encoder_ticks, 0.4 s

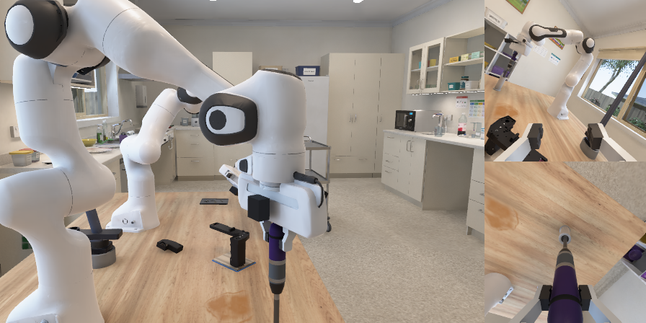R joints -39 -7 16 133 2 54 -54, 513 -544 291, 0 0 -100, 50 -87 0, 30. L joints -35 36 35 127 64 103 60, 458 156 242, -40 -85 35, -71 52 47, 52. Camera 425 -1118 524, 5 99 -16, 100 -5 0
1608,1963,2235,3565,2074,2662,1439,30,1646,2460,2444,3497,2772,3223,2725,52

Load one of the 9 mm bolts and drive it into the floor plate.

1566,1931,2273,3531,2090,2727,1426,0,1646,2459,2444,3497,2772,3222,2725,52
